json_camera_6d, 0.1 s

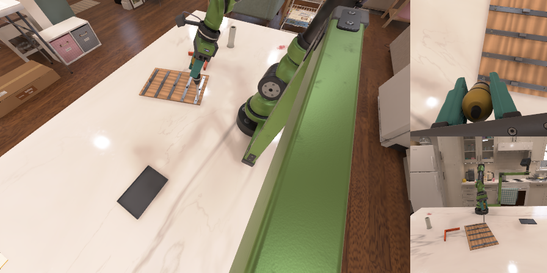R -43 -251 554, -39 50 77, -12 -86 50, 33. Camera 530, 0 -50 -87
{"arm": {"position": [-0.043, -0.251, 0.554], "rotation": [-0.912, -0.106, -0.397, -0.119, -0.857, 0.501], "gripper": 0.033}}

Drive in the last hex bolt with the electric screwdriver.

{"arm": {"position": [-0.051, -0.248, 0.558], "rotation": [-0.911, -0.107, -0.397, -0.118, -0.857, 0.502], "gripper": 0.022}}
